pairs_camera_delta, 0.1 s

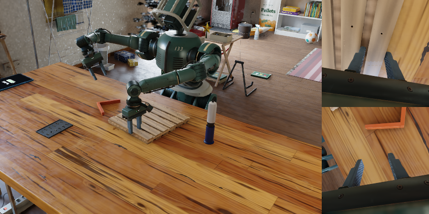R -345 -179 1870, 41 88 24, -78 47 -41, 54. L -123 104 1556, -1 89 46, -69 33 -65, 42. Base. Camera 1592, 2 -89 -45

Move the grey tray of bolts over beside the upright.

L: position x=+4 y=-20 z=-7 | base forward=+0 left=+0 turn_left=+0.0
